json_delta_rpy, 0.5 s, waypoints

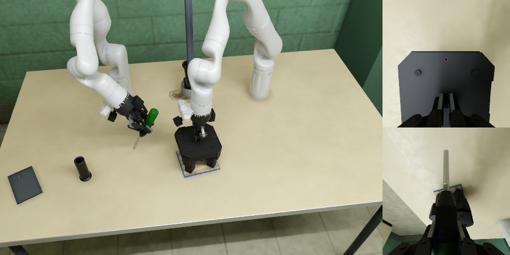R 431 -208 230, 10 57 -82, -98 18 0, 30. L 439 -24 158, -4 -5 -100, -99 -16 4, 7. Camera 1292 -143 1121, -68 7 -73, 12 99 -1

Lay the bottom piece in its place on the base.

{"right": {"position": {"x": 0.0, "y": -0.2, "z": 0.9}, "rotation": {"roll": -0.1, "pitch": 0.4, "yaw": -0.3}, "grip": 0.00}, "left": {"position": {"x": 1.3, "y": 2.4, "z": -4.1}, "rotation": {"roll": 1.9, "pitch": -1.6, "yaw": 0.0}, "grip": 0.00}}
